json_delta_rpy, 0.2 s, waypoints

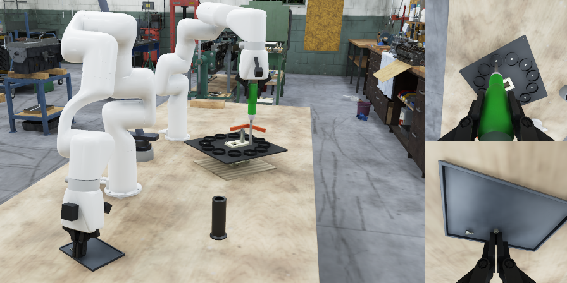R 124 -743 30, -4 -20 -98, 98 -20 0, 2. L 465 -75 325, 1 0 -100, -96 -29 -1, 34. Camera 630 -1581 596, -19 94 -29, 98 21 2

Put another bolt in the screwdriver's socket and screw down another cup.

{"right": {"position": {"x": 0.0, "y": 0.1, "z": -0.8}, "grip": 0.00}, "left": {"position": {"x": 0.1, "y": 0.1, "z": 0.8}, "grip": 0.00}}
